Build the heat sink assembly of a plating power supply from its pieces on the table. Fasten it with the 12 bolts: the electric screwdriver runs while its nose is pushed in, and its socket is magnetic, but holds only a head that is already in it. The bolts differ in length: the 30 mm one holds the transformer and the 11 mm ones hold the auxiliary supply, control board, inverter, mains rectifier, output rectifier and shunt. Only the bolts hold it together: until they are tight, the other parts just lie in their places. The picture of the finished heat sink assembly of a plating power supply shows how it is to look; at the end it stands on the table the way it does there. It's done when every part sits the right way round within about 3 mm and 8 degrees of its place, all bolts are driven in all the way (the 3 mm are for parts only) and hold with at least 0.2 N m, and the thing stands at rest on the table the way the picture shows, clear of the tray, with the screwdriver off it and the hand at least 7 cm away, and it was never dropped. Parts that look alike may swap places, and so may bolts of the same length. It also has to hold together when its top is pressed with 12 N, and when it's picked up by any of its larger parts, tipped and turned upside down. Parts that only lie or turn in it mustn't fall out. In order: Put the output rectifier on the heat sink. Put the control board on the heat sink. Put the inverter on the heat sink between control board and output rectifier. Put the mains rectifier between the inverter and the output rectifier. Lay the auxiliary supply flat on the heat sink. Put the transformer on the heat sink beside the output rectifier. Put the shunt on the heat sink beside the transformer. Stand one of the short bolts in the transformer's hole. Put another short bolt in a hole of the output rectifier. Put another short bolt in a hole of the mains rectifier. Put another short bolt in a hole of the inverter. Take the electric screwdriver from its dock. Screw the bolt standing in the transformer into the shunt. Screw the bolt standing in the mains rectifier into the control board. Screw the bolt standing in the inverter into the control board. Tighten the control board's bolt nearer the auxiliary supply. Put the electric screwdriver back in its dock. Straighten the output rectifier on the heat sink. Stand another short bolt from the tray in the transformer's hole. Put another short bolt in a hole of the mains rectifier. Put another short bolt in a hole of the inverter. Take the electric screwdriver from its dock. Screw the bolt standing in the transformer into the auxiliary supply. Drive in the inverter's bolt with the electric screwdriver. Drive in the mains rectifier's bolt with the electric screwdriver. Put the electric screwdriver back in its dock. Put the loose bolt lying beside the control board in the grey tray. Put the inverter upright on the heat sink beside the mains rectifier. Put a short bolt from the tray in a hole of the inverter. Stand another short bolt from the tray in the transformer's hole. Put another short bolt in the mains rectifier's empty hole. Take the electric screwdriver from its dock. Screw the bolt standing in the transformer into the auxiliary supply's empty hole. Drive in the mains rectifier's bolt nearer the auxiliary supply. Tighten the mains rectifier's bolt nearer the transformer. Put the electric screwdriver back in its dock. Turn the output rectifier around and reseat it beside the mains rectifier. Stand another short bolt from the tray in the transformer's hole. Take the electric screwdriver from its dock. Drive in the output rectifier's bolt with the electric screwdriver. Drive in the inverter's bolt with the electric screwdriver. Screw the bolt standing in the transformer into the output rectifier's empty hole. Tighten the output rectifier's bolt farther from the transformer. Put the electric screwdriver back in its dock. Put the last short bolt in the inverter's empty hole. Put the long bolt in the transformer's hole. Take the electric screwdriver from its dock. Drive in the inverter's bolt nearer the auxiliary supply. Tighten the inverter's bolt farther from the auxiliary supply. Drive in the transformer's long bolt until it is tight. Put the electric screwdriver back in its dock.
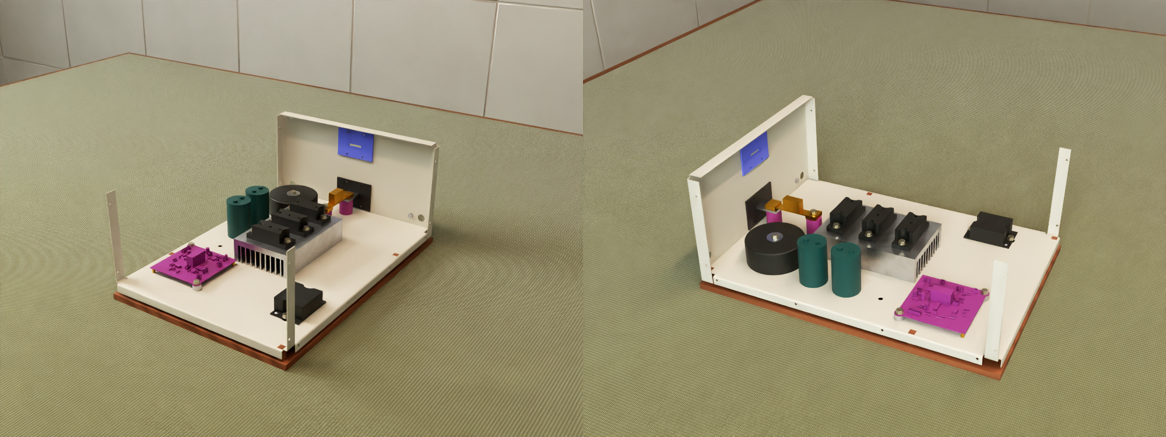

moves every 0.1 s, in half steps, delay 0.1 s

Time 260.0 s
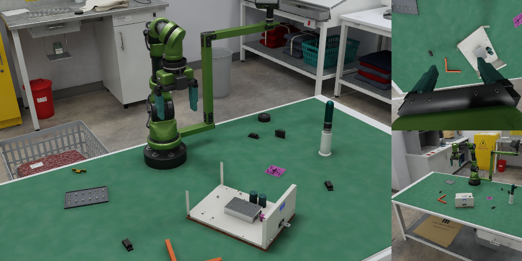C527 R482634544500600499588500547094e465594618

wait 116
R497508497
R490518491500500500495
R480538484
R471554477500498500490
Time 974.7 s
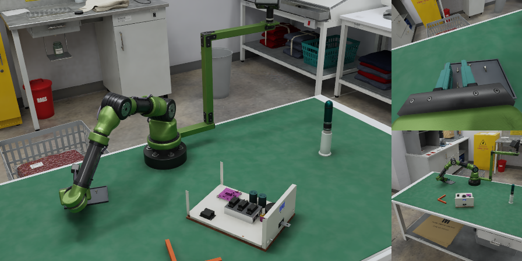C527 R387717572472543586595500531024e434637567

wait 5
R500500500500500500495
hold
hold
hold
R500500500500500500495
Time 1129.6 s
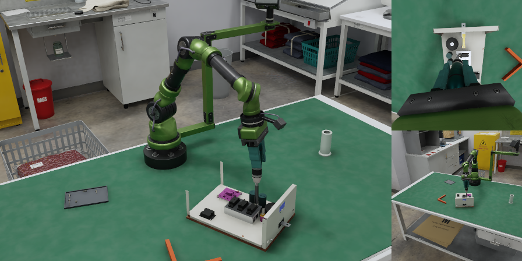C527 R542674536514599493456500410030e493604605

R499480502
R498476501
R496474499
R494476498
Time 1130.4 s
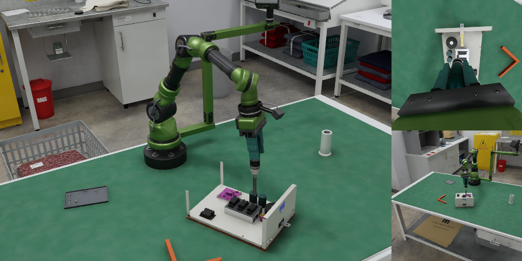C527 R540666536513599493456499410030e492603606

hold
hold
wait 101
R500496500
R500490500
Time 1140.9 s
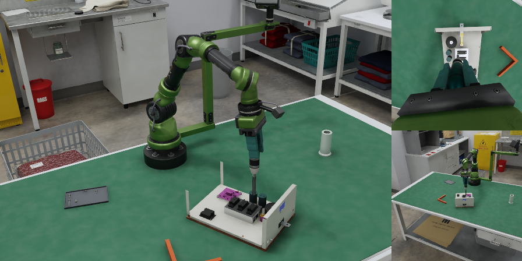C527 R540666536513599493456499410030e491603606

R501482502
R507474511501498498500
R522472525501496498500
R539478549499492498500
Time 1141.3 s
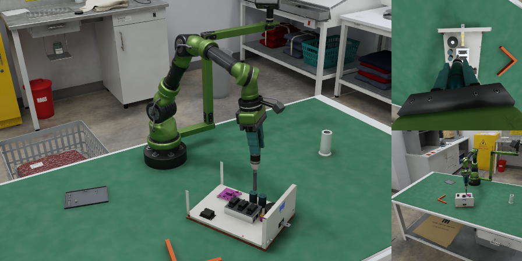C527 R541662538514599493457500410030e491603607

R551490567499488496500
R559498580499486496500
R560500585500486494500
R564498586500486494500
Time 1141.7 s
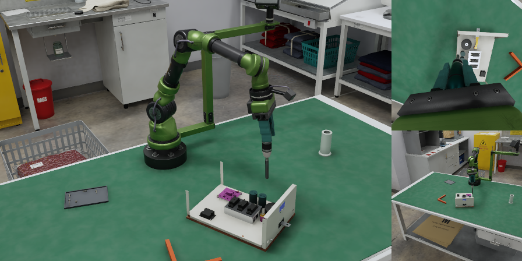C527 R553660553517598494465500406030e490600613

R564498580502486494500
R568498585499484496500
R568500585499486496500
R566500587500486494500
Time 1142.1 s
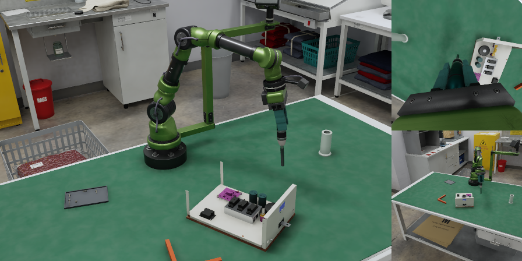C527 R567660571521598495476501403030e491599618

R563500584500486494500
R563500584500484494500
R565500582500484494500
R565500582500486494500
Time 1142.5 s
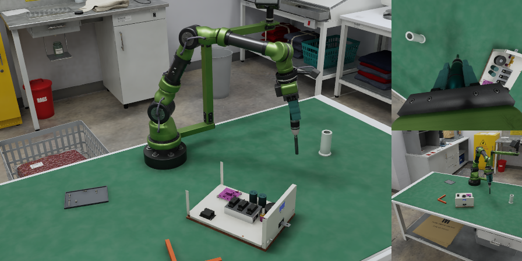C527 R580661589526597498487501401030e494600622

R565498584500486494500
R564496586498486493500
R562494585498486493500e532518505
R562496585500486494500
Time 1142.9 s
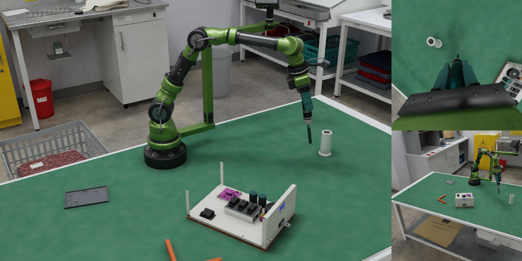C527 R594661607530595500497501400030e500603626

R563498582500486494500e541528502
R563500584499486496500
R555500573499488496500e543532504
R540502556499490496500
